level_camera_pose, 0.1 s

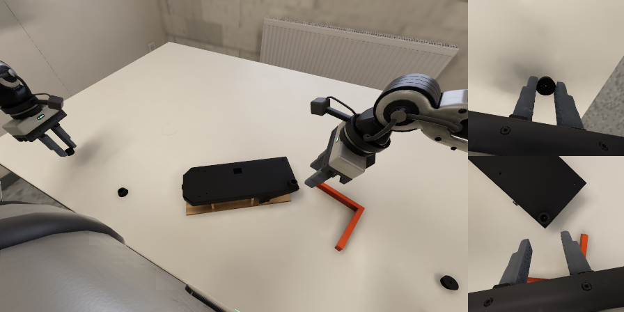R 174 360 252, -25 96 13, 45 0 89, 40. L -478 426 385, 17 98 -9, -20 -5 -98, 24. Base. Head 27 50. Camera 491, 0 77 64, 100 0 0
R544590313475596513545500589040 L381607346517598491480495402024 B500500500 E500500

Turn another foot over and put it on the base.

R553584308455586522545501589037 L393602343526596487489489401000
